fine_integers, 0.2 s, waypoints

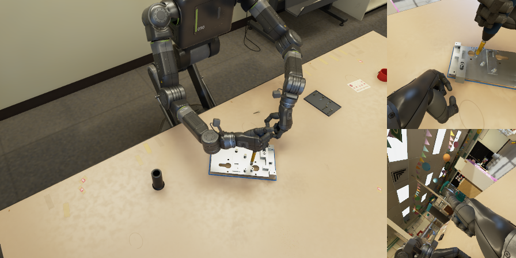R 619 -96 208, -6 99 12, 99 4 14, 0, tips 67 94 79, 22 40 78, 5 36 74, -11 31 70, -28 41 75. L 546 -6 51, -41 -38 -83, -91 14 39, 5, tips 18 -32 106, 18 -62 108, 6 -44 74, -10 -41 66, -22 -39 60. Base. Camera 1072 -720 1057, -54 35 -77, 54 84 0
61887,-9640,20823,-10110,-12398,-13323,0,6689,9426,7920,2151,4033,7834,475,3556,7426,-1110,3115,7014,-2796,4053,7459,54617,-591,5145,17481,-18534,-52,539,1768,-3217,10628,1841,-6153,10818,614,-4358,7404,-1011,-4057,6589,-2175,-3885,5967,0,0,0

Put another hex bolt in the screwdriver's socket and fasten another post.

61865,-9673,20433,-10089,-12328,-13333,0,6434,9562,8000,2222,4009,7397,508,3713,6857,-1114,3226,6528,-2832,4120,7255,54647,-617,5142,17484,-18532,-64,598,1770,-3211,10629,1856,-6124,10802,612,-4375,7371,-1019,-4115,6538,-2154,-3879,5971,4,0,1
